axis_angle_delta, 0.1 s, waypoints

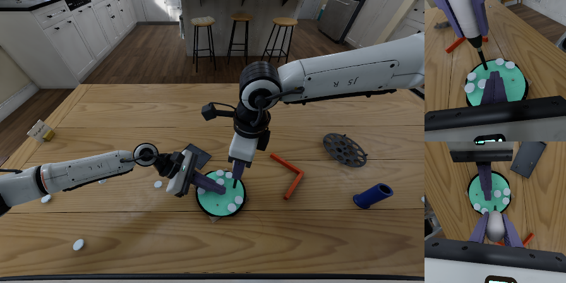R 382 -75 142, 0 0 -100, 94 -34 0, 33. L 365 -28 36, -14 -81 -57, -98 18 -1, 0. Base. Head 0 50. Camera 147 0 544, 64 0 -77, 0 -100 0

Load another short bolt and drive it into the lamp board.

right position: 0.0 0.0 -0.1; rotation: 0.82 0.57 -0.08 0.1; gripper: 0.0
left position: 0.0 0.0 -0.2; rotation: 0.58 0.30 0.76 0.4; gripper: 0.5
base: 0.0 0.0 -0.1
